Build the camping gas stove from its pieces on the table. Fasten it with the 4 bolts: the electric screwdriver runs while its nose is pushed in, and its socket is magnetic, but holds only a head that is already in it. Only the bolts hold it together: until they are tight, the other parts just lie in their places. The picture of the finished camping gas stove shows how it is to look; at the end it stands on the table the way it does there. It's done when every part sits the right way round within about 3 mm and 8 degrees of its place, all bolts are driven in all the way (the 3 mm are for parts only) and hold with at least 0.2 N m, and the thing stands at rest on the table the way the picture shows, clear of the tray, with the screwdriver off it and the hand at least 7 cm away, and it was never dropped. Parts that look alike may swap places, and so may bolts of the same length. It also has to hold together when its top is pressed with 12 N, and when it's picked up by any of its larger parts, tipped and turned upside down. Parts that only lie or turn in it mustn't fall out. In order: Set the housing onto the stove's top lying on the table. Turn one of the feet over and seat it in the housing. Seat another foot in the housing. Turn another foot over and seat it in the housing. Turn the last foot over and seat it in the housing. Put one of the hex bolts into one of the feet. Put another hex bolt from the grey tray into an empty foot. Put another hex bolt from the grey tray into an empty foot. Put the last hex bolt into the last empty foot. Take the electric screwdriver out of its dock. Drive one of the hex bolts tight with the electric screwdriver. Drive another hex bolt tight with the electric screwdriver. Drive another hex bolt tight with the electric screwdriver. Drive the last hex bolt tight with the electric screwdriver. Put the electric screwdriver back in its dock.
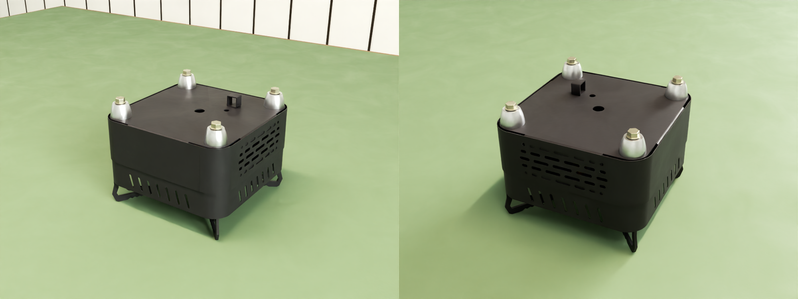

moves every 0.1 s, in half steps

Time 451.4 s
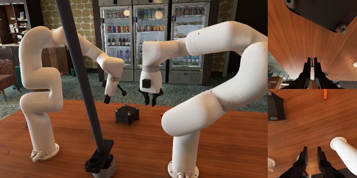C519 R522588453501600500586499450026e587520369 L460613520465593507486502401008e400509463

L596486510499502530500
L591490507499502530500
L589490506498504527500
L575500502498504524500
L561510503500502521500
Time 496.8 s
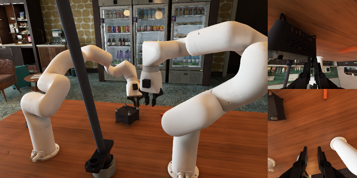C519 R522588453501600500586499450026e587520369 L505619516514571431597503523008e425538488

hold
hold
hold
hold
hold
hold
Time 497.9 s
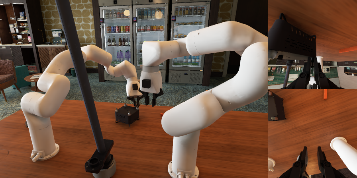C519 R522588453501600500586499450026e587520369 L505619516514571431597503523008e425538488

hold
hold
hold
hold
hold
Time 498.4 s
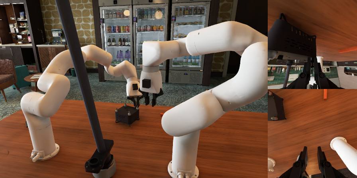C519 R522588453501600500586499450026e587520369 L505619516514571431597503523008e425538488

hold
hold
hold
hold
hold
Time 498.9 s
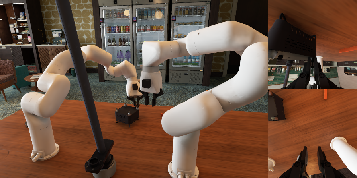C519 R522588453501600500586499450026e587520369 L505619516514571431597503523008e425538488

hold
hold
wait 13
L500500500500500500514
L500500500501500498508
hold
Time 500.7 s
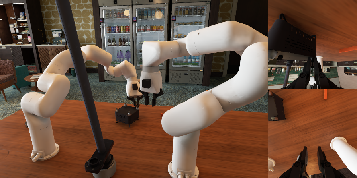C519 R522588453501600500586499450026e587520369 L505619516515571432597502523011e425538487

hold
hold
hold
hold
hold
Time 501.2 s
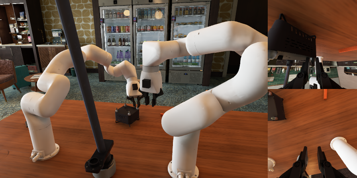C519 R522588453501600500586499450026e587520369 L505619516515571432597502523016e425538487

hold
hold
hold
hold
hold
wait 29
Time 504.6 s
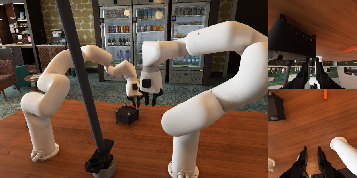C519 R522588453501600500586499450026e587520369 L505619516515571432597502523016e425538487

hold
hold
hold
hold
hold
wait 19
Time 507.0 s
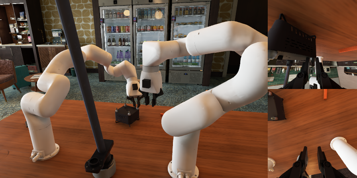C519 R522588453501600500586499450026e587520369 L505619516515571432597502523016e425538487

hold
hold
hold
hold
hold
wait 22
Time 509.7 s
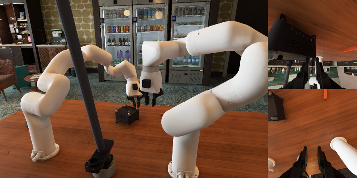C519 R522588453501600500586499450026e587520369 L505619516515571432597502523016e425538487

hold
hold
hold
hold
hold
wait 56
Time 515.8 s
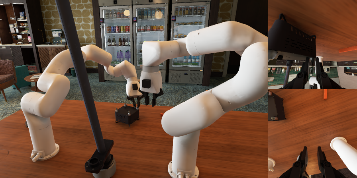C519 R522588453501600500586499450026e587520369 L505619516515571432597502523016e425538487

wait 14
R502500501500500500524
R509500505500502500500 L500494500
R517500510500506500500 L500488504
R532498521500510500500 L499480506501500498500
R545498531500514500500 L494476506503500495491
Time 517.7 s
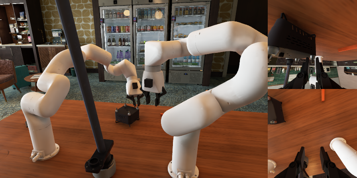C519 R526588455501600500584499446045e586520368 L505617517515572432597501523016e425537487

R562498541500520500500 L490474506504500489500
R575498546500522500500 L487476506506500482500
R584498551500524500500 L481484505507500476500
R585498549501526498500 L481488501511500469500
R588500551501528498500 L476494498513498466500
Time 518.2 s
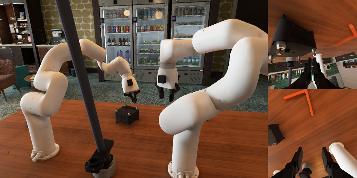C519 R546587468500600499571499430051e580517368 L501612518529572436596482522005e416527483

R585498552501526498500 L474498497515498467500
R585500552500526500500 L473500498516498465500
R584498554500526500500 L477498496517500466500
R586498555501526498500 L476498498518498469500
R586496555501526498500 L477498496519498467500
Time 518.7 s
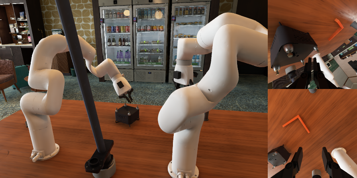C519 R569587482500600499552499414050e573510377 L494611517551568448585450518005e406517474

R587498553503526499500 L476498498521498468500
R585498552503526499500 L474498497520498470500
R585498552501526498500 L477496496523498469500
R583498553501526498500 L476498498523496469500
R583498553500526500500 L476498498523496472500
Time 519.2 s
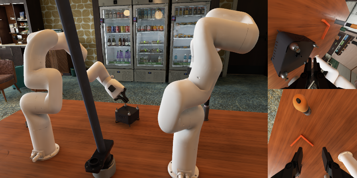C519 R593587496500600499529499404051e566505396 L488610516571559462566425506005e400511466

R583498553500526500500 L473498498525496473500
R578500550501522498500 L479502497523496476500
R570504543503520499500 L483510497519496479500
R556506535503516499500 L485518498516496484500
R542510527501512498500 L487524499511498488500
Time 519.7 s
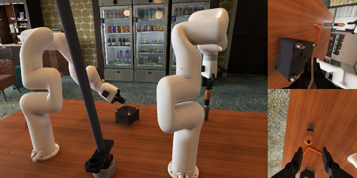C519 R612587509500600499509499400050e556506421 L482612515584549477549413492005e397508461

R523510516501508498500 L494526499506500494500
R512510507 L496526500502498497500
L500520500
R499502502500500500500 L498516499500500500500
hold
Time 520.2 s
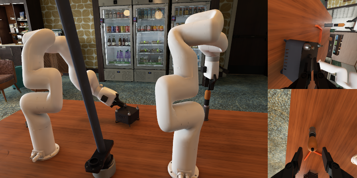C519 R616589511500600499505499400050e554507426 L481618515586547479546412490005e397510466

hold
hold
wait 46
L502502501
L502504501
L500508500
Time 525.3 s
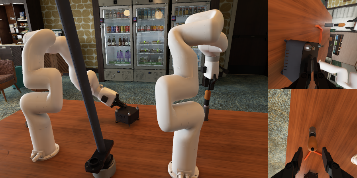C519 R616589511500600499505499400050e554507426 L481618515585547478546412490005e397511466

L500508500
L500508500
L500508500
L498510499
hold
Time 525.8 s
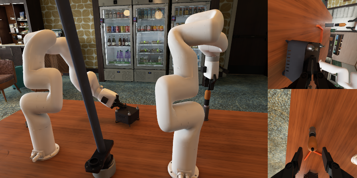C519 R616589511500600500505499400050e554507426 L481620515586547478546412489004e397511468

L501506498
hold
hold
hold
hold
L501504498
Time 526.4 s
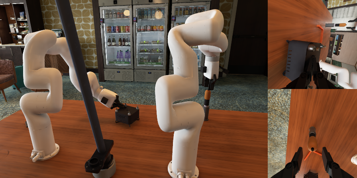C519 R616589511500600499505499400050e554507426 L481621515586547479546412489003e397511468

L501506498
L501506498
L501506498
L501508498
R500506500
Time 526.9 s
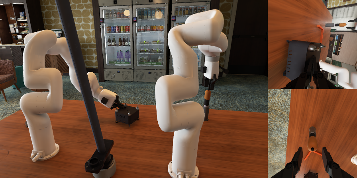C519 R616589511500600500505500400050e554507426 L481621515586547478546412489004e397512469

R498516499
R499530497
R500538500
R500544500
R497542501e490506517
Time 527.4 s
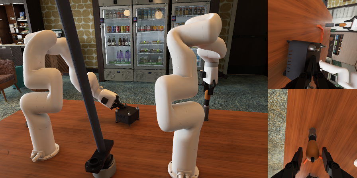C519 R616598511500600499505499400051e554508429 L481621515586547478546412489004e397512469

R500534500
R500526500
R501516498
R500510500
hold
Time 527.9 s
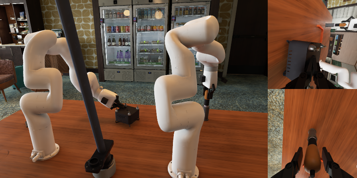C519 R616603511500600499505499400050e553509431 L481621515586547478546412489004e397512469

hold
R500498500502500501460
R500500500500500500460
R500500500500500500460
R497500501500500500460
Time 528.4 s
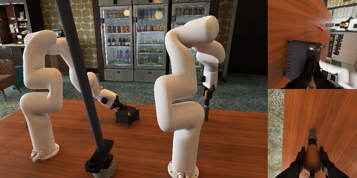C519 R616603511500600500505500400034e553509431 L481621516586547478546412489004e397512469

R500500500500500500463
hold
hold
hold
hold
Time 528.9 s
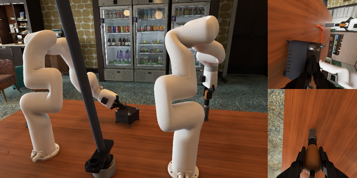C519 R616603511500600500505500400034e553509431 L481621516586547478546412489004e397512469

hold
hold
hold
hold
hold
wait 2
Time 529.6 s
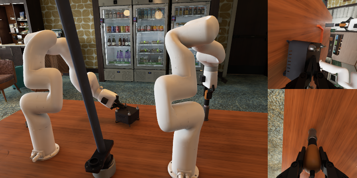C519 R616603511500600500505500400034e553509431 L481621516586547478546412489004e397512469

hold
hold
hold
hold
hold
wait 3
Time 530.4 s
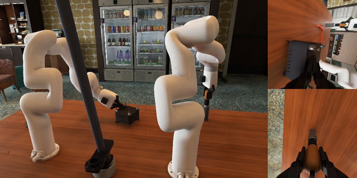C519 R616603511500600500505500400034e553509431 L481621516586547478546412489004e397512469

hold
hold
hold
hold
hold
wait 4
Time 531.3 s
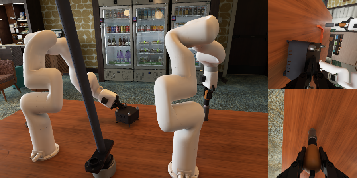C519 R616603511500600500505500400034e553509431 L481621516586547478546412489004e397512469

hold
hold
hold
hold
hold
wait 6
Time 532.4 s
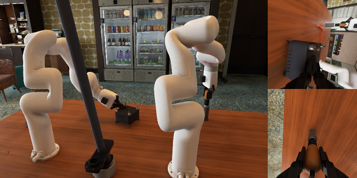C519 R616603511500600500505500400034e553509431 L481621516586547478546412489004e397512469

hold
hold
hold
hold
hold
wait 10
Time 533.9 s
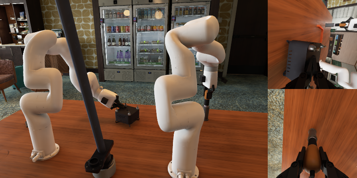C519 R616603511500600500505500400034e553509431 L481621516586547478546412489004e397512469

hold
hold
hold
hold
hold
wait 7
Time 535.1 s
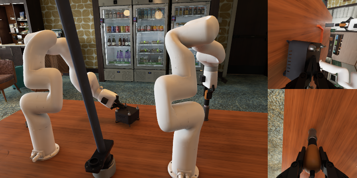C519 R616603511500600500505500400034e553509431 L481621516586547478545412489004e397512469

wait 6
R500500500
R500494500
R500488500
R500476500
R502462501
